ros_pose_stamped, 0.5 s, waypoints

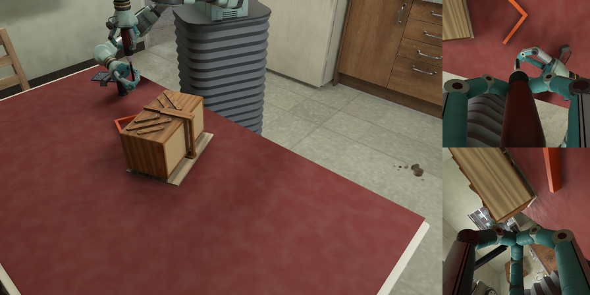R 460 160 127, -38 89 -27, -74 -46 -49, 0, tips 0 -7 132, 7 4 133, -6 4 133. L 456 159 286, 1 2 -100, 97 -26 1, 27, tips 0 26 132, 17 -9 131, -17 -9 131. Base. Camera 627 1545 835, -29 -74 -61, -93 38 -1
right_pose: {position: {x: 0.4599, y: 0.1596, z: 0.1267}, orientation: {x: -0.756, y: 0.250, z: 0.400, w: 0.454}}
right_gripper: {position: 0.0000}
right_thumb: {thumb_x: 0.0000, thumb_y: -0.0074, thumb_z: 0.1323}
right_index: {index_x: 0.0068, index_y: 0.0041, index_z: 0.1329}
right_middle: {middle_x: -0.0060, middle_y: 0.0044, middle_z: 0.1326}
left_pose: {position: {x: 0.4562, y: 0.1586, z: 0.2861}, orientation: {x: -0.793, y: -0.609, z: -0.011, w: 0.004}}
left_gripper: {position: 0.0267}
left_thumb: {thumb_x: 0.0000, thumb_y: 0.0256, thumb_z: 0.1319}
left_index: {index_x: 0.0169, index_y: -0.0093, index_z: 0.1309}
left_middle: {middle_x: -0.0169, middle_y: -0.0090, middle_z: 0.1308}
base: {forward: 0.0000, left: 0.0000, turn_left: 0.000}

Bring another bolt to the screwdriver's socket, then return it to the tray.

right_pose: {position: {x: 0.4599, y: 0.1597, z: 0.1272}, orientation: {x: -0.756, y: 0.250, z: 0.400, w: 0.454}}
right_thumb: {thumb_x: 0.0000, thumb_y: -0.0024, thumb_z: 0.1283}
right_index: {index_x: 0.0028, index_y: 0.0011, index_z: 0.1289}
right_middle: {middle_x: -0.0040, middle_y: 0.0004, middle_z: 0.1306}
left_pose: {position: {x: 0.4557, y: 0.1558, z: 0.2860}, orientation: {x: -0.428, y: -0.904, z: -0.009, w: 0.007}}
left_gripper: {position: 0.0118}
left_thumb: {thumb_x: 0.0000, thumb_y: 0.0114, thumb_z: 0.1229}
left_index: {index_x: -0.0012, index_y: 0.0026, index_z: 0.1150}
left_middle: {middle_x: 0.0001, middle_y: 0.0019, middle_z: 0.1170}
